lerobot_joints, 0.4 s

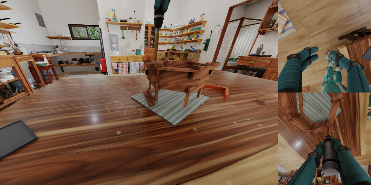R joints -28 109 80 113 -65 97 90, 379 -360 355, 21 10 -97, -63 78 -6, 18, tips 0 -7 154, 12 26 158, -12 29 158. L joints 55 105 -19 88 105 -104 133, 419 524 291, 0 0 -100, 55 -83 0, 33, tips 0 26 146, 12 -24 147, -12 -24 146. Torso joints 425. Base. Head -44 25. Camera 168 -64 231, 65 -63 -42, -69 -72 0
{"right_j1.pos": -27.6, "right_j2.pos": 108.8, "right_j3.pos": 80.2, "right_j4.pos": 112.7, "right_j5.pos": -64.6, "right_j6.pos": 96.6, "right_j7.pos": 89.9, "right_grip.pos": 14, "right_thumb_x.pos": 0.0, "right_thumb_y.pos": -7.4, "right_thumb_z.pos": 154.3, "right_index_x.pos": 11.5, "right_index_y.pos": 26.3, "right_index_z.pos": 157.8, "right_middle_x.pos": -11.5, "right_middle_y.pos": 28.9, "right_middle_z.pos": 157.8, "left_j1.pos": 55.1, "left_j2.pos": 105.2, "left_j3.pos": -18.6, "left_j4.pos": 88.4, "left_j5.pos": 104.6, "left_j6.pos": -104.5, "left_j7.pos": 133.4, "left_grip.pos": 26, "left_thumb_x.pos": 0.0, "left_thumb_y.pos": 26.0, "left_thumb_z.pos": 145.8, "left_index_x.pos": 11.5, "left_index_y.pos": -24.4, "left_index_z.pos": 147.1, "left_middle_x.pos": -11.5, "left_middle_y.pos": -24.1, "left_middle_z.pos": 146.3, "t1.pos": 424.7, "forward.pos": 0.0, "left.pos": 0.0, "turn_left.pos": 0.0, "pan.pos": -43.9, "tilt.pos": 24.9}

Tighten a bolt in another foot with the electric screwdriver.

{"right_j1.pos": -29.3, "right_j2.pos": 114.9, "right_j3.pos": 75.9, "right_j4.pos": 96.6, "right_j5.pos": -65.9, "right_j6.pos": 96.0, "right_j7.pos": 78.4, "right_grip.pos": 2, "right_thumb_x.pos": 3.0, "right_thumb_y.pos": 58.6, "right_thumb_z.pos": 103.3, "right_index_x.pos": 8.5, "right_index_y.pos": -26.2, "right_index_z.pos": 138.9, "right_middle_x.pos": -14.5, "right_middle_y.pos": -28.0, "right_middle_z.pos": 137.7, "left_j1.pos": 55.0, "left_j2.pos": 105.3, "left_j3.pos": -18.6, "left_j4.pos": 88.4, "left_j5.pos": 104.7, "left_j6.pos": -104.4, "left_j7.pos": 133.3, "left_grip.pos": 26, "left_thumb_x.pos": 0.0, "left_thumb_y.pos": 25.9, "left_thumb_z.pos": 145.9, "left_index_x.pos": 11.5, "left_index_y.pos": -24.5, "left_index_z.pos": 147.0, "left_middle_x.pos": -11.5, "left_middle_y.pos": -24.0, "left_middle_z.pos": 146.3, "t1.pos": 425.0, "forward.pos": 0.0, "left.pos": 0.0, "turn_left.pos": 0.0, "pan.pos": -43.9, "tilt.pos": 24.9}
